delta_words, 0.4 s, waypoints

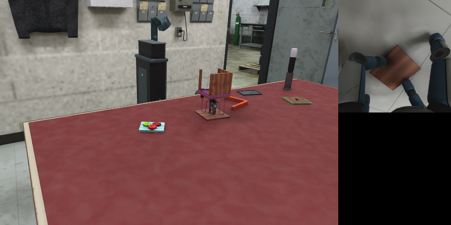R 522 1144 1743, 0 100 0, 98 0 21, 55, tips 0 -37 157, 101 0 154, 0 37 157, -101 0 154. Base. Camera 1169, 1 36 93, 100 -2 0

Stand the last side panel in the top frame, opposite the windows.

R up 16 close 15t500514496i497500502m500478492r504500501 B500500500
